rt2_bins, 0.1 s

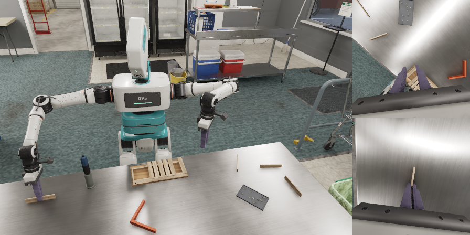R 466 -549 20, 23 1 -97, 97 10 23, 4. L 431 300 263, 0 0 -100, 85 -53 0, 32. Base. Camera 1329 -8 1035, -82 14 -55, 15 99 3

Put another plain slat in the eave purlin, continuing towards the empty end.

0 128 128 128 128 124 128 255 128 128 128 128 128 128 192 128 128 128
